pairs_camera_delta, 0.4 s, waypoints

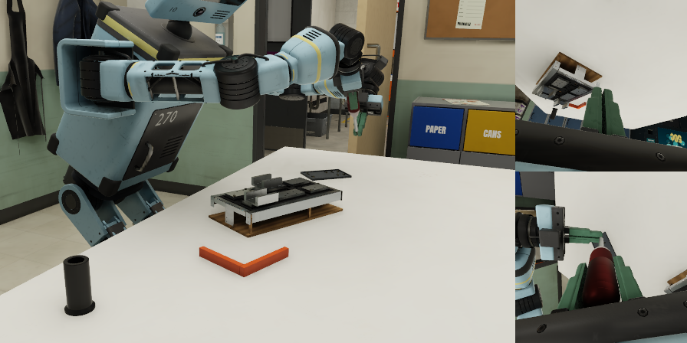R 265 -201 1324, 25 57 78, 3 80 -59, 34. L 306 -123 1448, -26 90 -36, 92 12 -37, 2. Base. Camera 422, 2 -97 -25

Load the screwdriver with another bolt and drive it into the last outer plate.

R: position x=+0 y=-1 z=+0 grip=-33 | L: position x=-1 y=-2 z=-4 grip=-2 | base forward=+0 left=+0 turn_left=+0.0
